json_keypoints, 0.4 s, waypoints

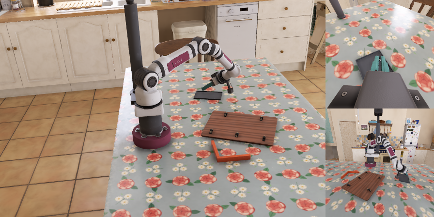R 302 421 39, -52 60 -61, 76 65 -2, 6. Camera 46 -1306 819, 1 89 -46, 100 -4 -7
{"arm": {"points": [364.1, 349.5, 112.1, 291.7, 412.6, 38.9, 311.6, 429.5, 38.5]}}

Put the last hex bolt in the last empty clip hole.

{"arm": {"points": [402.3, 301.3, 138.4, 342.1, 372.0, 61.8, 360.2, 378.5, 56.2]}}
